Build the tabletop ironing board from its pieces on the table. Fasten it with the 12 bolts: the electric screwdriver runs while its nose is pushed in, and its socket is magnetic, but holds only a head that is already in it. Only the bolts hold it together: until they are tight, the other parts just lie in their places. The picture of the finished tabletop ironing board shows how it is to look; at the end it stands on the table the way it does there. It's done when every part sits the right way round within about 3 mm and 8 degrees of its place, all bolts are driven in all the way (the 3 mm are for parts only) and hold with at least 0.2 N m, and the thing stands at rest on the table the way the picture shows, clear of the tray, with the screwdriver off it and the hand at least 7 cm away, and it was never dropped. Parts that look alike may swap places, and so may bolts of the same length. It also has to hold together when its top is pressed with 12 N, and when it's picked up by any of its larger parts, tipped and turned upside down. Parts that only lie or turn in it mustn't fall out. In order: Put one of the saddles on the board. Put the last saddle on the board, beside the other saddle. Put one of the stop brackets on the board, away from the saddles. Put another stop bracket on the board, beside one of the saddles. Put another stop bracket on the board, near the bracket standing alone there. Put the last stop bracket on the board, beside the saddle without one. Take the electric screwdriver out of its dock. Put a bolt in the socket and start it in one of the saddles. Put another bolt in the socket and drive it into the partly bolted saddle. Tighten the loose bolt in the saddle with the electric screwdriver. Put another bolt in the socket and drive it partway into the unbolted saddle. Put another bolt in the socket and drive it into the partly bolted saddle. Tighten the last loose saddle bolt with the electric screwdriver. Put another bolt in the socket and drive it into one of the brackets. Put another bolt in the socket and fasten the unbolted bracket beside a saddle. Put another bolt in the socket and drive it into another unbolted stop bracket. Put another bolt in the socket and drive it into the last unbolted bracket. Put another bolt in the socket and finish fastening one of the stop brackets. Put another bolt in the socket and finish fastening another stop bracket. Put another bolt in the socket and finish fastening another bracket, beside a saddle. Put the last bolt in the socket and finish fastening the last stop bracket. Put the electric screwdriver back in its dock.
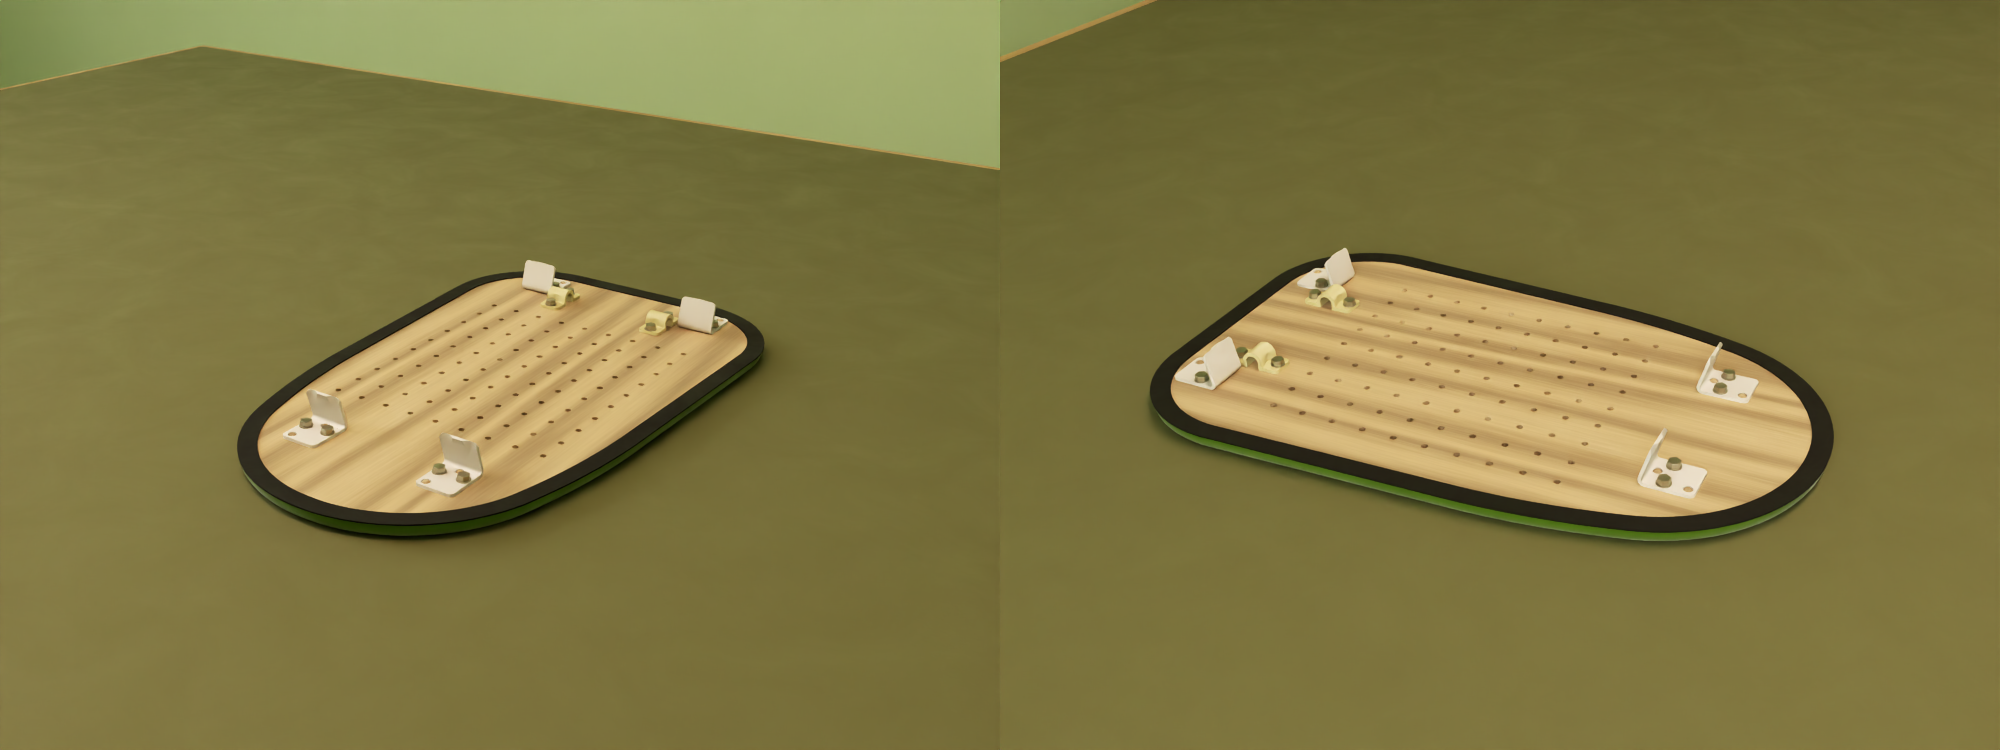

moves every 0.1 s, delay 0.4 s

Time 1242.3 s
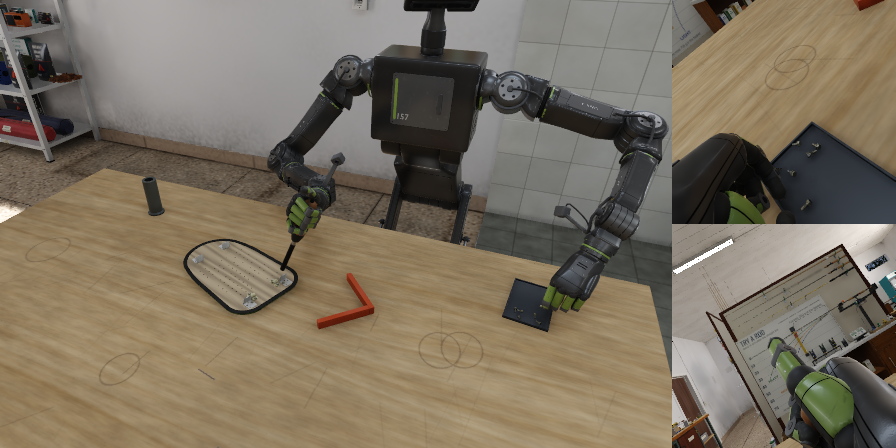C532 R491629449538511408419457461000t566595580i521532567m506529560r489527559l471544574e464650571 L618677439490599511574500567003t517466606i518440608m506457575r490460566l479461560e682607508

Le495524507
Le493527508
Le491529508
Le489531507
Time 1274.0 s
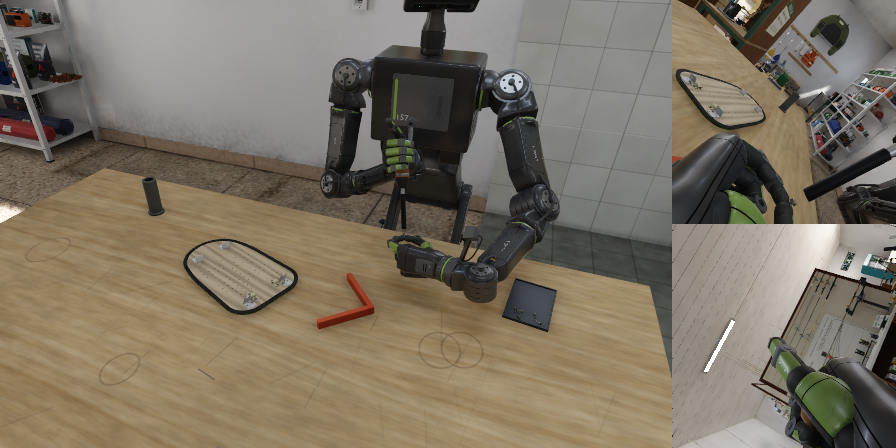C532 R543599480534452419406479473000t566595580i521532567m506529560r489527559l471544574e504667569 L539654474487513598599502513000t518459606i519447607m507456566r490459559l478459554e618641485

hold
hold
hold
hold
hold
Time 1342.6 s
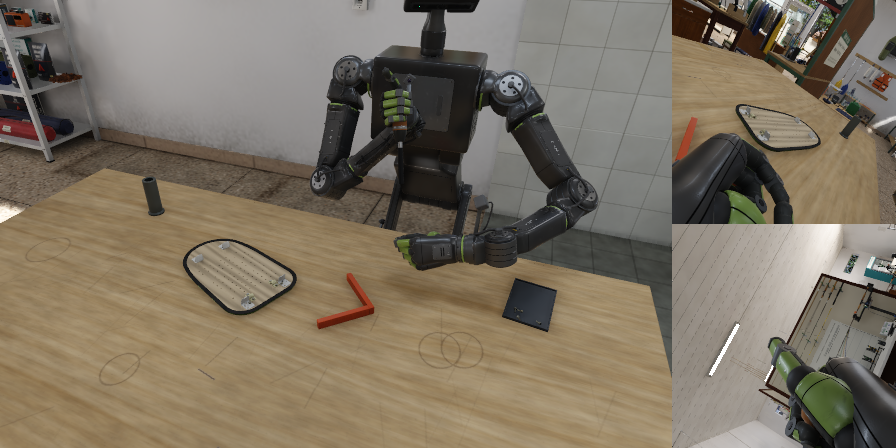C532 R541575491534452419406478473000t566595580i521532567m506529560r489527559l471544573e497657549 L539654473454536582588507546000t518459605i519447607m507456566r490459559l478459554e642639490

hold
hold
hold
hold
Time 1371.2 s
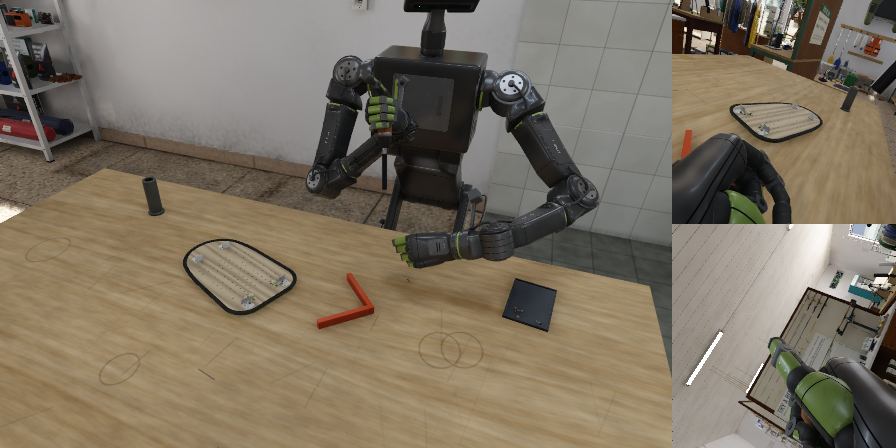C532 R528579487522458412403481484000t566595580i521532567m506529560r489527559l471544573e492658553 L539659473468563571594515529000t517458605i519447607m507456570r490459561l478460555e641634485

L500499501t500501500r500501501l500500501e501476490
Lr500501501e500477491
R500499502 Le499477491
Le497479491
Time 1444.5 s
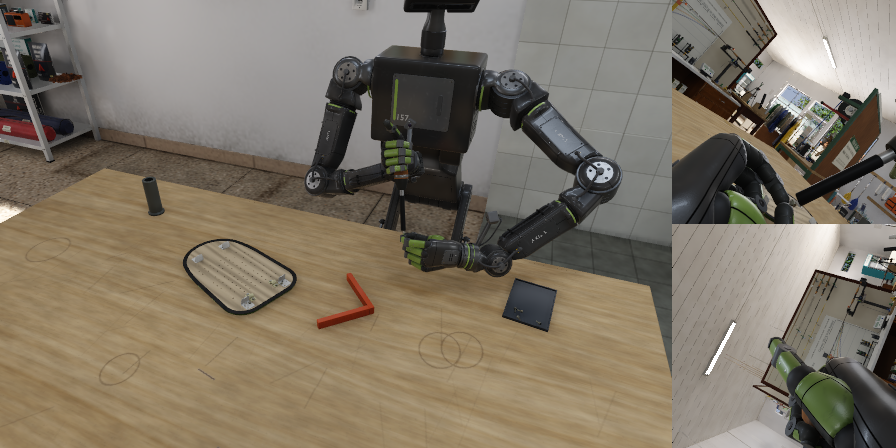C532 R542600481534451420406479473000t566595580i521532566m505529560r489527559l471544573e492661560 L538653474420501561558530576000t518460606i519447607m506457567r490459560l478460555e649623483

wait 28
R501500501
R501501501
R501501501
hold
hold
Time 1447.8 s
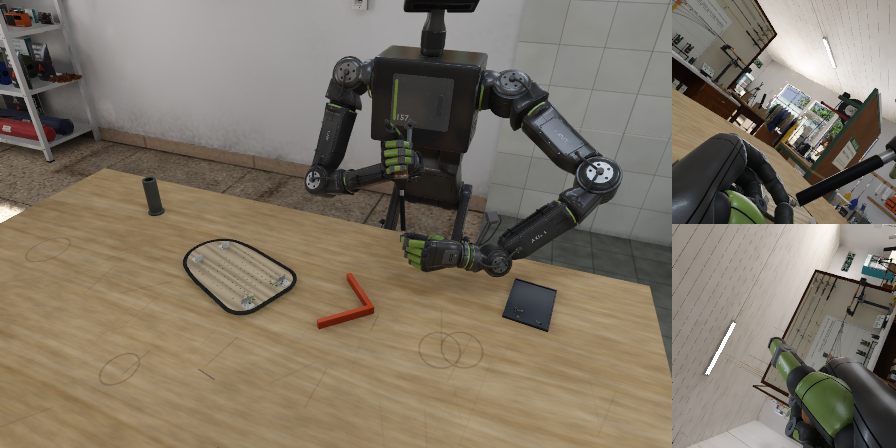C532 R542600481534451420406479473000t566595580i521532566m505529560r489527559l471544573e492661560 L538653474420501561558530576000t518460606i519447607m506457567r490459560l478460555e649623483

hold
hold
hold
hold
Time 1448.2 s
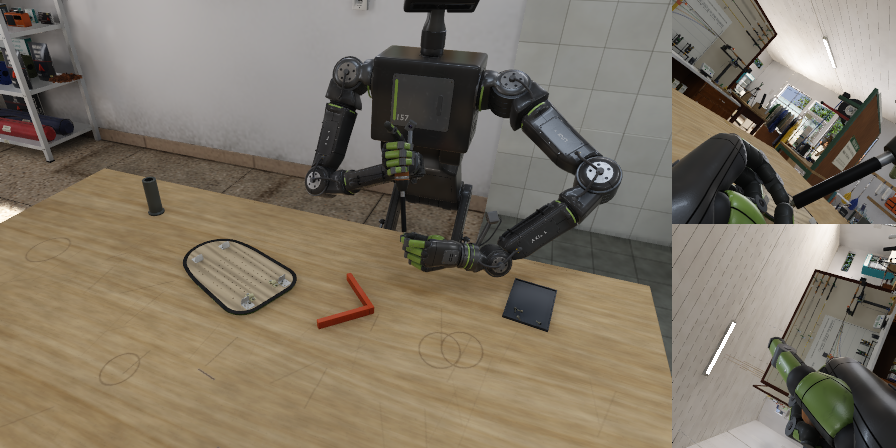C532 R543601481534451420406479473000t566595580i521532566m505529560r489527559l471544573e493661560 L538653474420501561558530576000t518460606i519447607m506457567r490459560l478460555e649623483

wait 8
L499499501499496502500
L500498502499490505500
L500499503499488505500
L500499502499490504500
R499499501500501500500 L499498501500499501500
L499498501501509496500
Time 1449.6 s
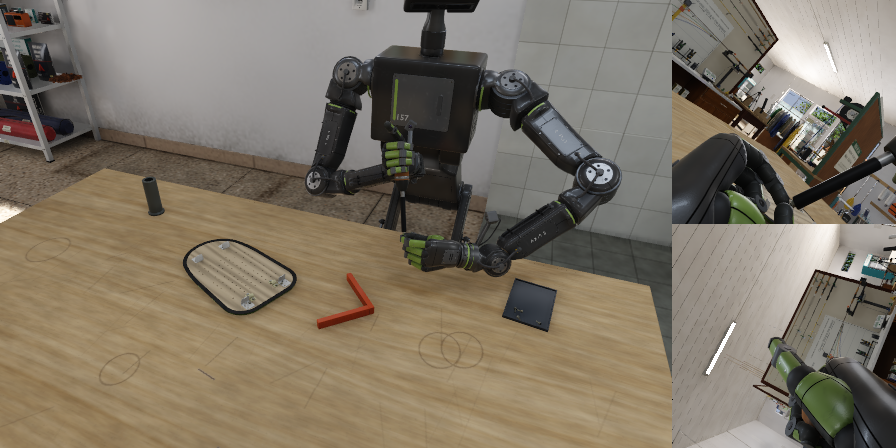C532 R543600481534451420406479473000t566595580i521532566m505529560r489527559l471544573e493661560 L538653474417498555552533579000t518460606i519447607m506457567r490459560l478460555e650625485

L499498500501515493500
L499498500501517492500
L499498500500515493500
R500498502 L499497500500512495500
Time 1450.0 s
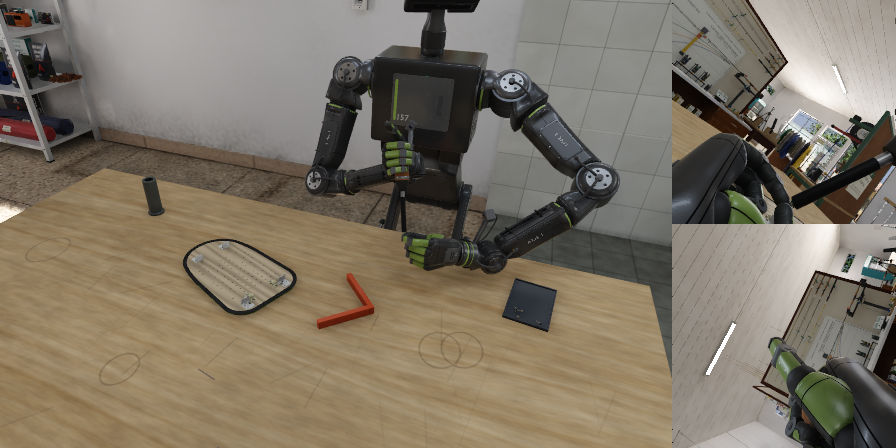C532 R543600481533451420406479474000t566595580i522532566m505529560r489527559l471544573e493662560 L538653474415498553550533580000t517460606i519447607m506457567r490459560l478460555e651626485

L500499500500507497500
L501502499500503498500
L501504499500498500500
L500504499499493503500
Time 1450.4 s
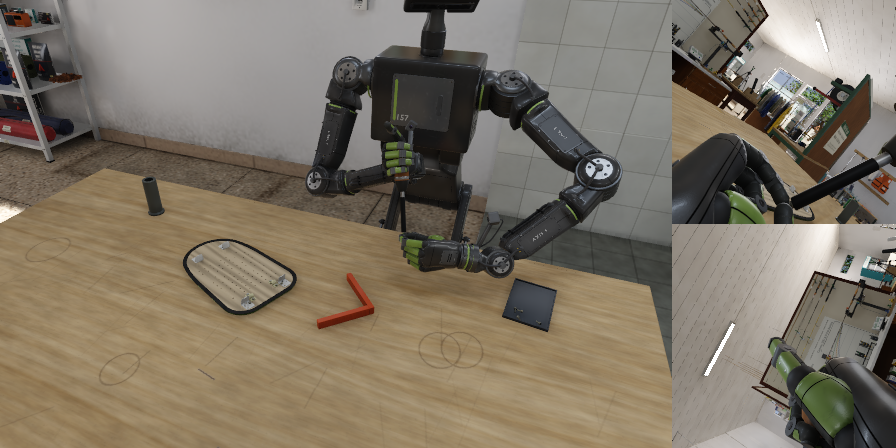C532 R543601481533451419406479474000t566595580i522532566m505529560r489527559l471544573e493662560 L538652474429505570569527568000t518460606i519447607m506457567r490459560l478460555e646618479

L501505499499490504500
L501506500499489505500
L501505500500492504500
L499498501500501499500
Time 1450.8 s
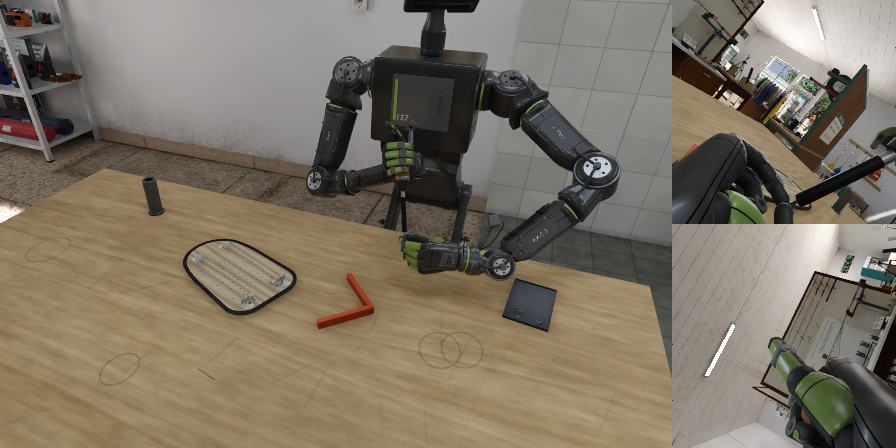C532 R543600481533450420406479474000t566595580i522532566m505529560r489527559l471544573e493662560 L539654473428504569567527569000t518459606i519447607m506457567r490459560l478460555e646620480

hold
L499497501
hold
hold
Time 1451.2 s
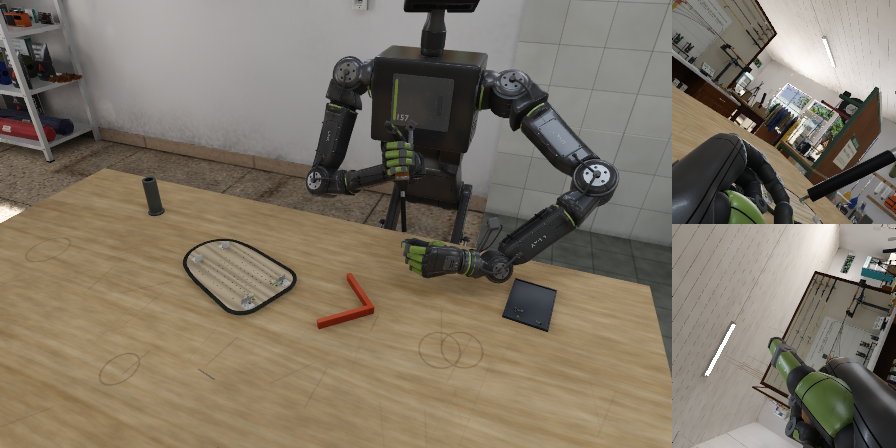C532 R543600481533451420406479474000t566595580i522532566m505529560r489527559l471544573e493662560 L539656472422502562560530574000t518459606i519447607m506457567r490459560l478460555e648623482

hold
hold
hold
hold
hold
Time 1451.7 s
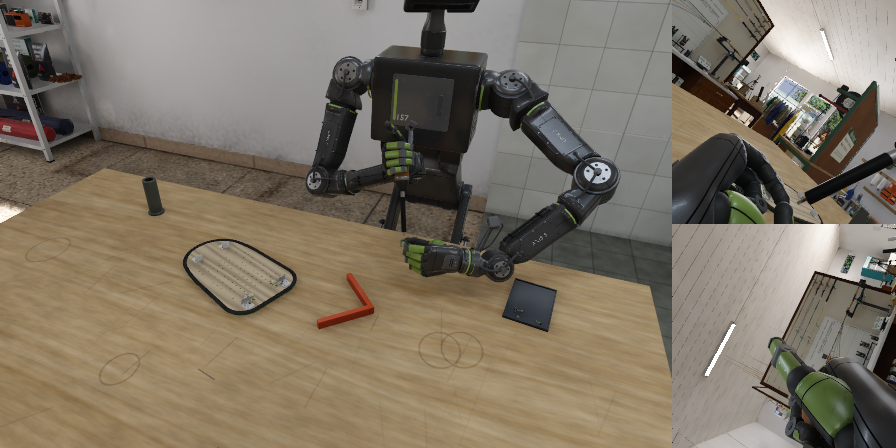C532 R543600481533451420406479474000t566595580i522532566m505529560r489527559l471544573e493662560 L539655472423503563561529573000t518459606i519447607m506457567r490459560l478460555e648623482

hold
hold
hold
hold
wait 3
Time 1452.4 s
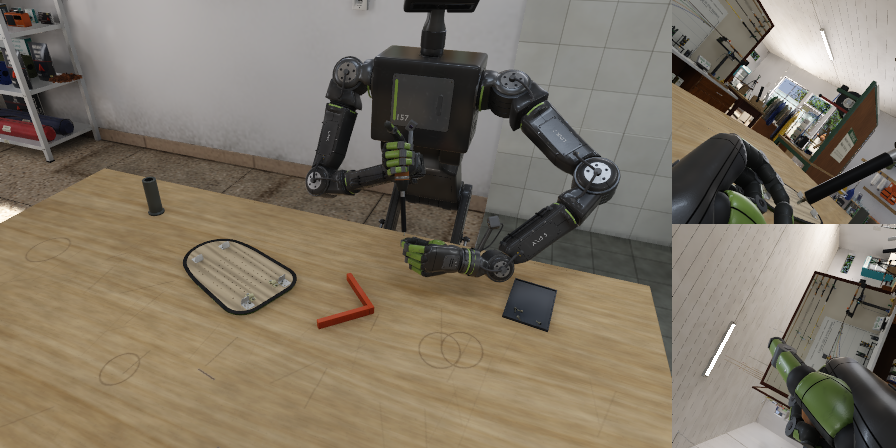C532 R543600481533451420406479474000t566595580i522532566m505529560r489527559l471544573e493662560 L539655472423503563561529573000t518459606i519447607m506457567r490459560l478460555e648623482

hold
hold
hold
hold
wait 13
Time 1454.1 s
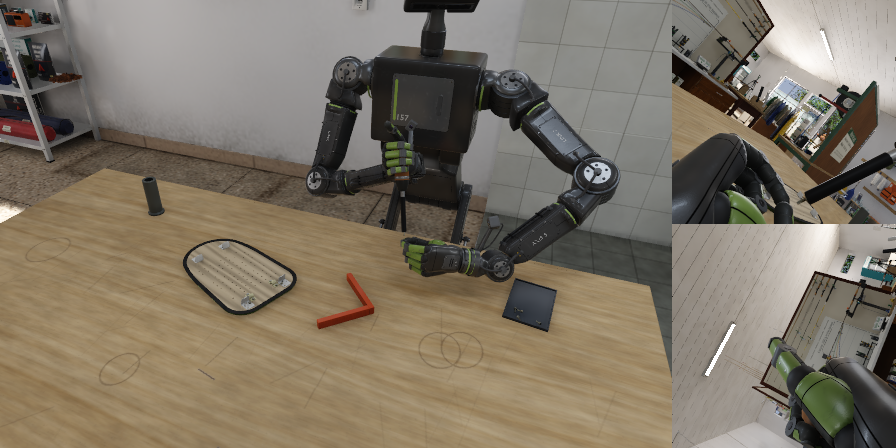C532 R543600481533451420406479474000t566595580i522532566m505529560r489527559l471544573e493662560 L539655472423503563561529573000t518459606i519447607m506457567r490459560l478460555e648623482

hold
hold
hold
hold
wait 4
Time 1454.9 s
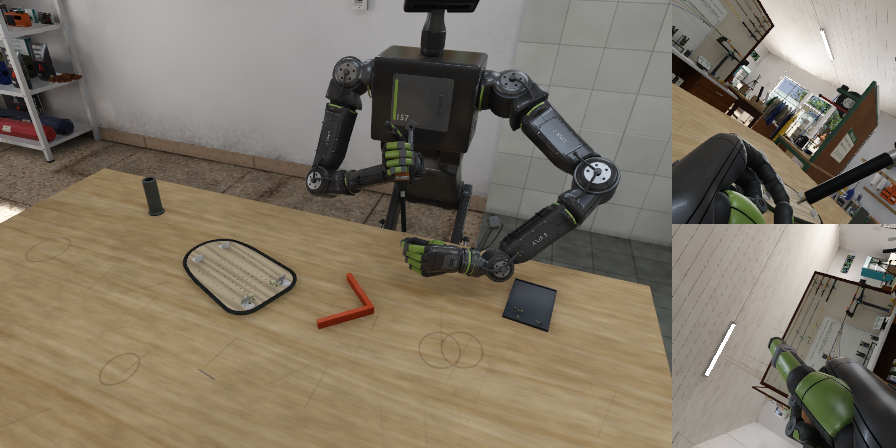C532 R543600481533451420406479474000t566595580i522532566m505529560r489527559l471544573e493662560 L539655472423503563561529573000t518459606i519447607m506457567r490459560l478460555e648623482

hold
hold
hold
hold
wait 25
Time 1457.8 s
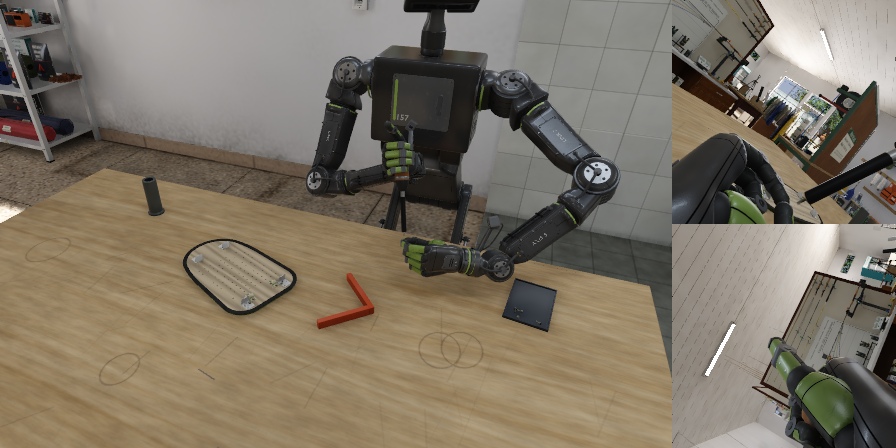C532 R543600481533451420406479474000t566595580i522532566m505529560r489527559l471544573e493662560 L539655472423503563561529573000t518459606i519447607m506457567r490459560l478460555e648623482

hold
hold
hold
hold
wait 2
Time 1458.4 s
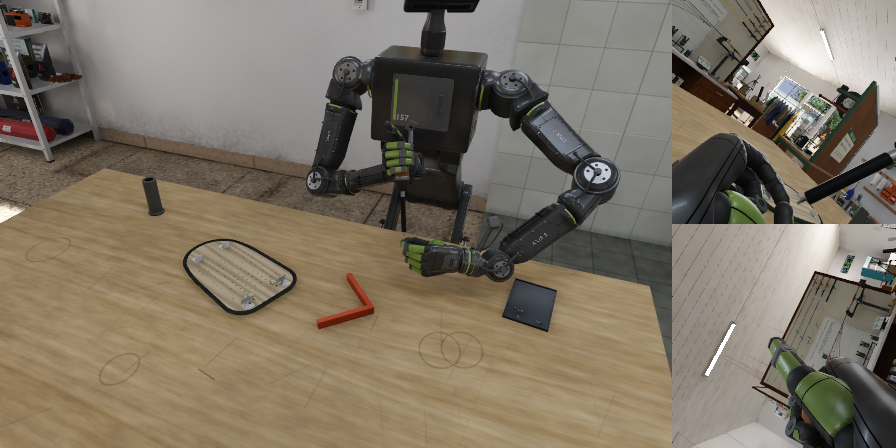C532 R543600481533451420406479474000t566595580i522532566m505529560r489527559l471544573e493662560 L539655472423503563561529573000t518459606i519447607m506457567r490459560l478460555e648623482

hold
hold
hold
hold
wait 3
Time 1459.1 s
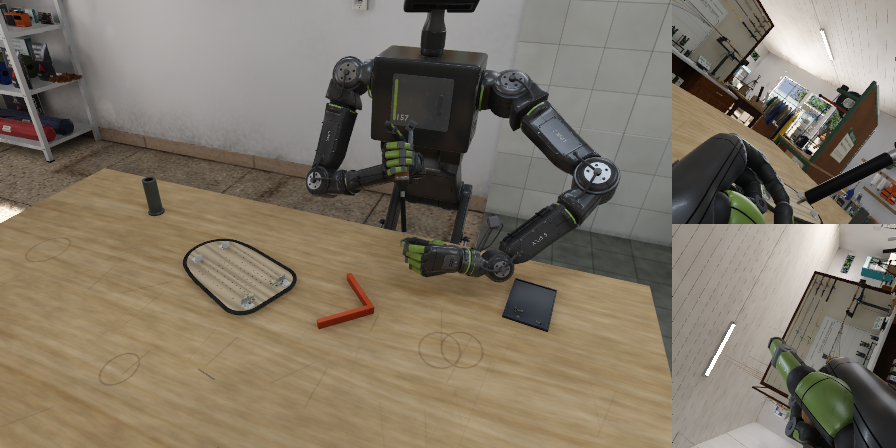C532 R543600481533451420406479474000t566595580i522532566m505529560r489527559l471544573e493662560 L539655472423503563561529573000t518459606i519447607m506457567r490459560l478460555e648623482

hold
hold
hold
hold
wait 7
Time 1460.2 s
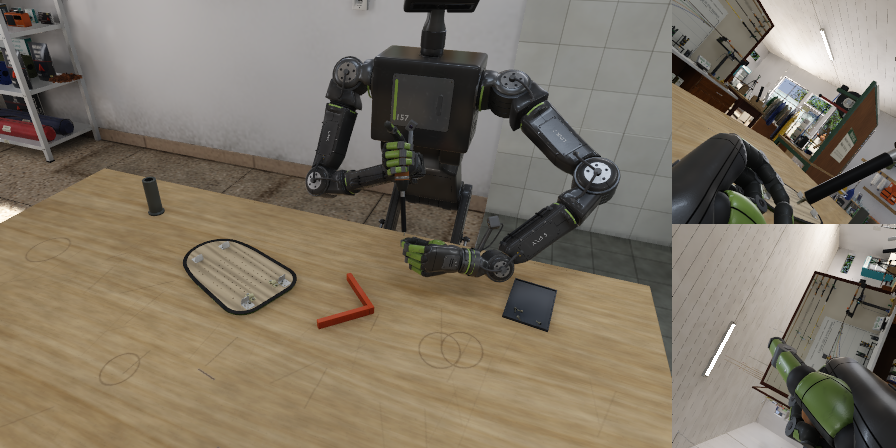C532 R543600481533451420406479474000t566595580i522532566m505529560r489527559l471544573e493662560 L539655472423503563561529573000t518459606i519447607m506457567r490459560l478460555e648623482

R499496503 L501500499499500500500i500501500
R497489506 L504504494496499498500t500502500i500498500m500500502r500500502l501500501
R490486509501501500500 L510507486491498496500t499505501i499495501m500501504r500502503l501501503
R474492508502504499500 L521506476483497492500t500507501i499493500m500502504r500502504
R459500506504506498500 L529504470476496489500m500501503r500501503l500501502
R452504505504507498500e472497518 L533505469474495488500m500500502l500500502
R451505504504508498500 L531505473476495489500i500499501r500499501
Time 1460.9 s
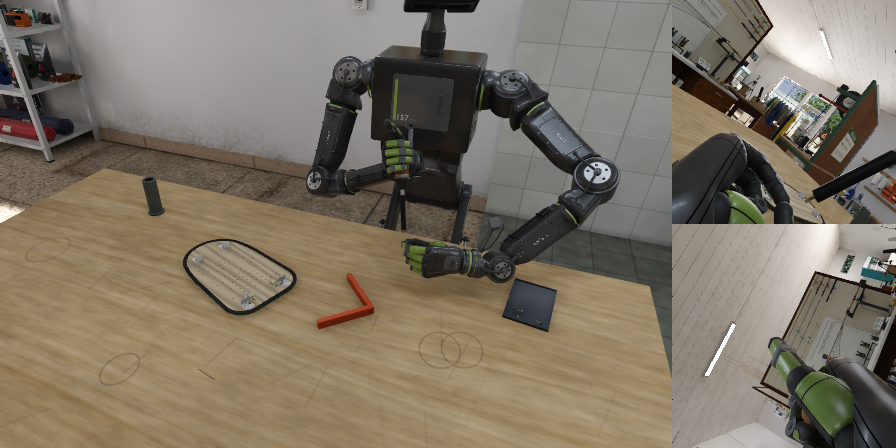C532 R542598482533451419406479474000t566595580i522532566m505529560r489527559l471544573e492662560 L540657470422507563561531573000t518460606i519446607m506457569r490459562l479460556e648622482

R452506503504508498500 L524504480482496492500m500499501r500499501
R453508503505507498500 L515502488488498495500m500499501r500500501
R453507503505507498500e474491519 L507500495494499497500m500499501
R453506504504508498500 Lm500499501
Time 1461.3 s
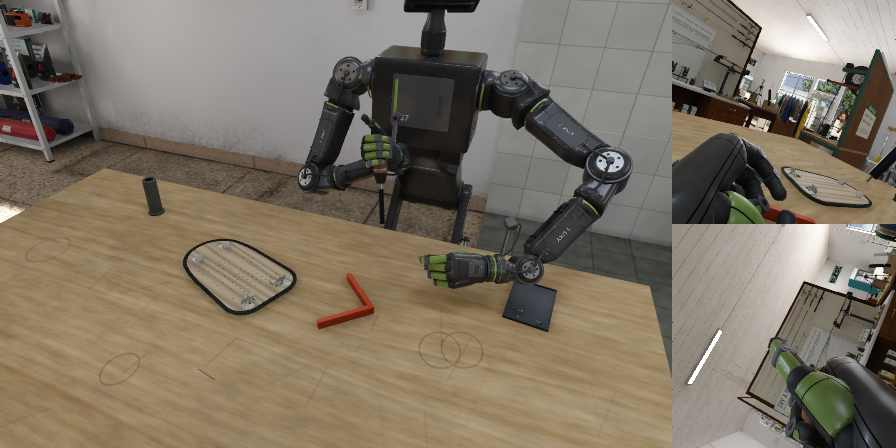C532 R524599485525454415403483481000t566595580i522532566m505529560r489527559l471544573e482661568 L552661456422538550562546563002t518466606i518440607m506458573r490460565l479461559e656614483

R452505505504508498500 L499499502
R452506506505508498500
R453505505505508498500e477485519
R453506504504508498500
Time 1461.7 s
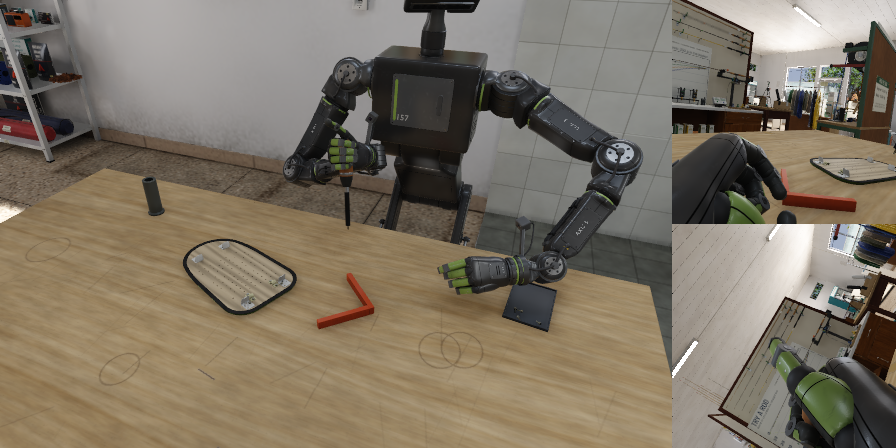C532 R504602486514460410401486491000t566595580i522532566m505529560r489527559l471544573e471657578 L558662451423550541564551558003t518466607i518440608m506457574r490460566l479461559e658612484

R452506503504508498500
R452507503505508497500
R451507504505508497500e482482517
R451506504505508498500
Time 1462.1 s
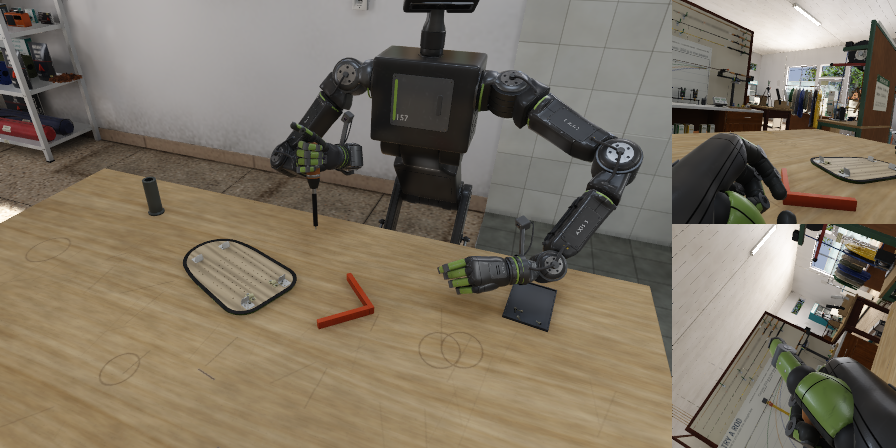C532 R483605488502465406401490501000t565595580i522532566m505529560r489527559l471544573e462651587 L558663451423549541564551558003t518466607i518440608m506456574r490460566l479461559e658612484

R452506504505508498500
R453506504505508498500
R452507505505508498500
R452507505505507498500e488481511
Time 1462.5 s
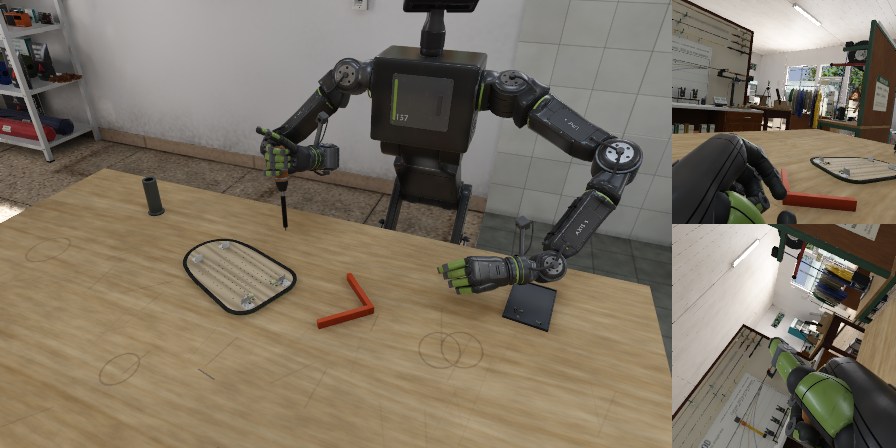C532 R461609490491471405401493512000t565595580i522532566m505529560r489527559l471544573e454643595 L558663451423549541564551558003t518466607i518440608m506456574r490460566l479461559e658612484

R453506504505507498500
R453506503505508498500
R456510502505507498500
R463514503504506498500
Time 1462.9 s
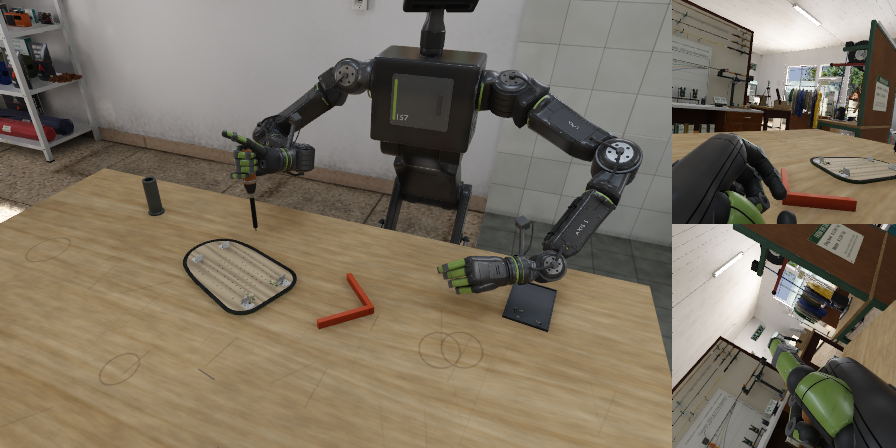C532 R440613492479478405403495522000t565595580i522532566m505529560r489527559l471544573e449636601 L558663451423549541564551558003t518466607i518440608m506456574r490460566l479461559e658612484

R479518503
R493518502 L501499501
R500513501
R501506500501501500500
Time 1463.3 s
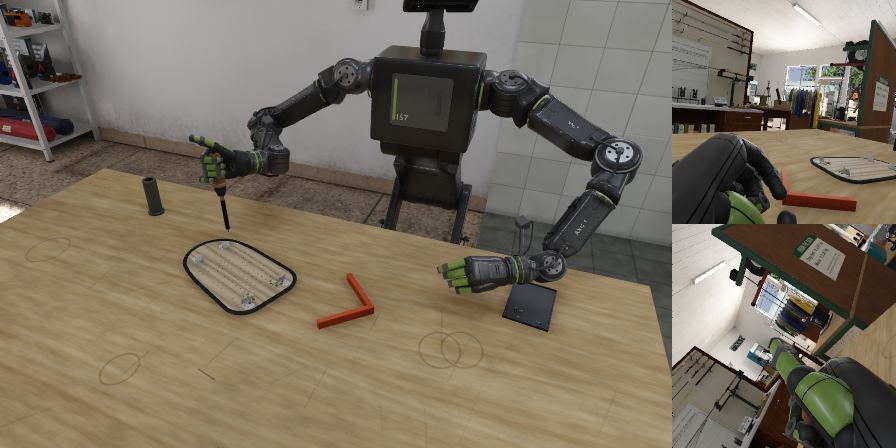C532 R420618493469484406405496532000t565595580i522532566m505529560r489527559l471544573e447632603 L558663451423549541564551558003t518466607i518440608m506456574r490460566l479461559e658612484

R501503500e500500497
R501502500
hold
hold
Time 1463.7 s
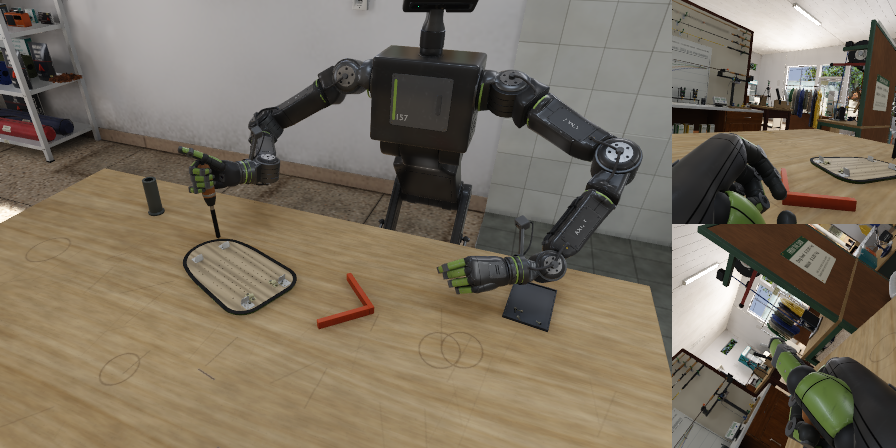C532 R416625494468485407406496533000t565595580i522532566m505529560r489527559l471544573e449634603 L558663451423550541564551558003t518466607i518440608m506456574r490460566l479461559e658612484

hold
hold
hold
hold
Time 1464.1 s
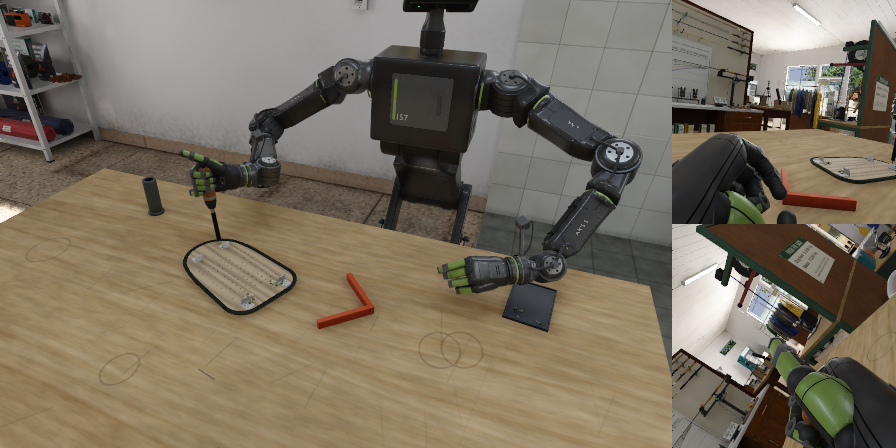C532 R416626493467486407406496534000t565595580i522532566m505529560r489527559l471544573e449634603 L558663451423549541564551558003t518466607i518440608m506456574r490460566l479461559e658612484

hold
hold
hold
hold
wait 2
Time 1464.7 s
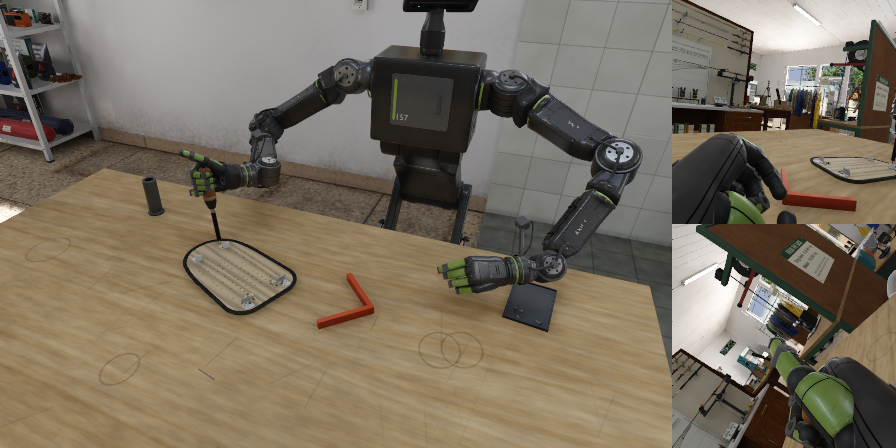C532 R416626493467486407406496534000t565595580i522532566m505529560r489527559l471544573e449634603 L558663451423549541564551558003t518466607i518440608m506456574r490460566l479461559e658612484

hold
hold
hold
hold
hold
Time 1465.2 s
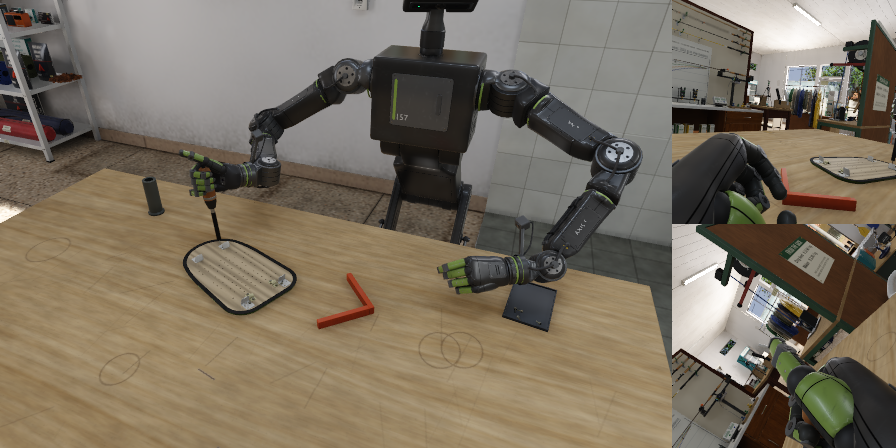C532 R416626493467486407406496534000t565595580i522532566m505529560r489527559l471544573e449634603 L558663451423549541564551558003t518466607i518440608m506456574r490460566l479461559e658612484

hold
hold
hold
hold
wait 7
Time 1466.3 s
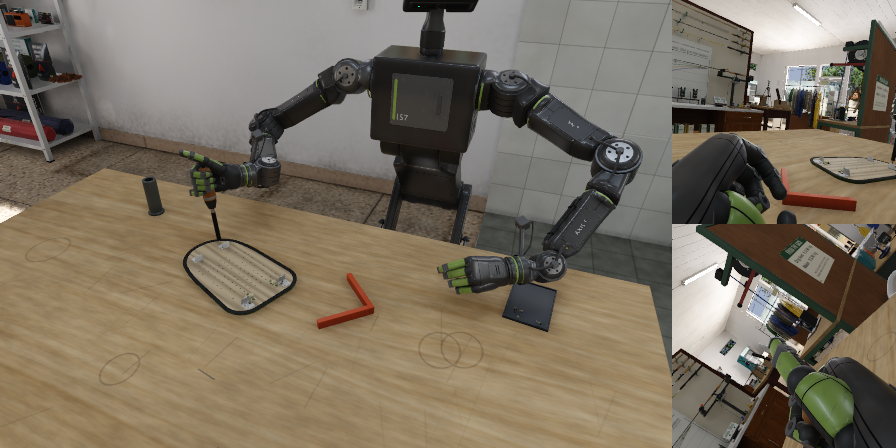C532 R416626493467486407406496534000t565595580i522532566m505529560r489527559l471544573e449634603 L558663451423549541564551558003t518466607i518440608m506456574r490460566l479461559e658612484

hold
hold
hold
hold
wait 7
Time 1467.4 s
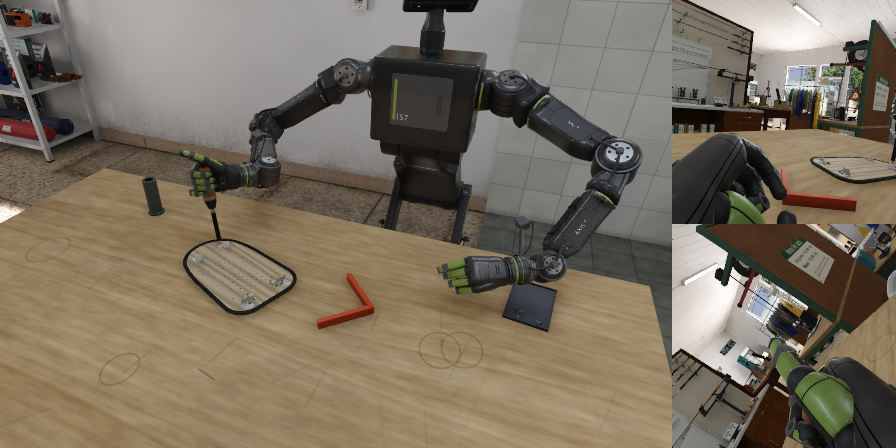C532 R416626493467486407406496534000t565595580i522532566m505529560r489527559l471544573e449634603 L558663451423549541564551558003t518466607i518440608m506456574r490460566l479461559e658612484

hold
hold
hold
hold
hold
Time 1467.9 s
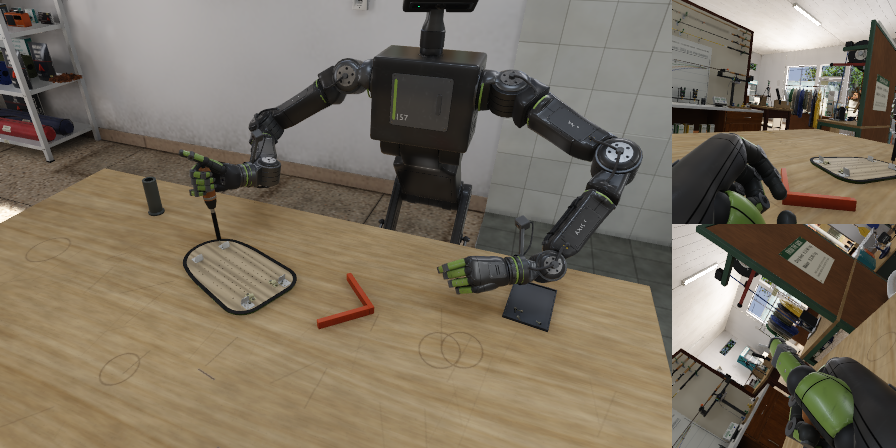C532 R416626493467486407406496534000t565595580i522532566m505529560r489527559l471544573e449634603 L558663451423549541564551558003t518466607i518440608m506456574r490460566l479461559e658612484

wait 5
R501499501
R503499500
R505500499500500499500
R505502499
R503504500
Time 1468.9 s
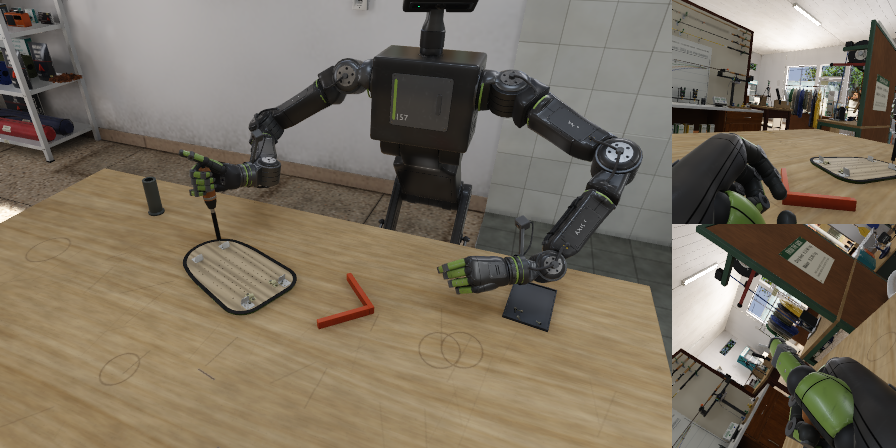C532 R416626493467486407406496534000t565595580i522532566m505529560r489527559l471544573e449634603 L558663451423549541564551558003t518466607i518440608m506456574r490460566l479461559e658612484

R502505500
R501505500
R501502500
hold
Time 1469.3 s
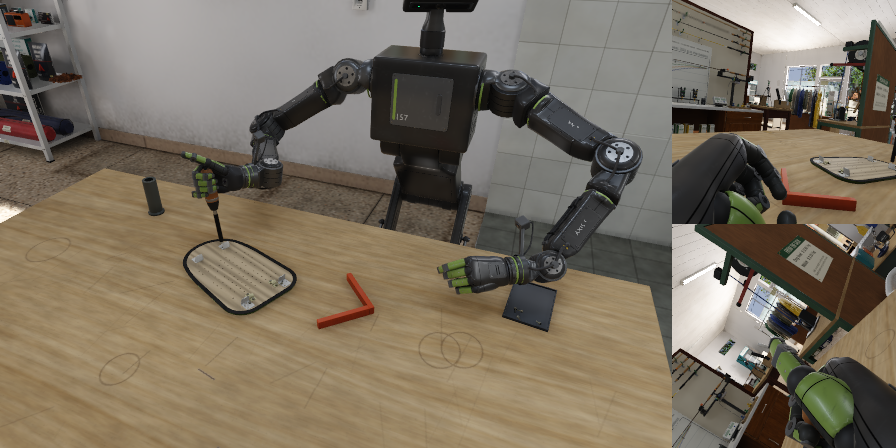C532 R417627493467485407406497534000t565595580i522532566m505529560r489527559l471544573e449636602 L558663451423549541564551558003t518466607i518440608m506456574r490460566l479461559e658612484

hold
hold
hold
hold
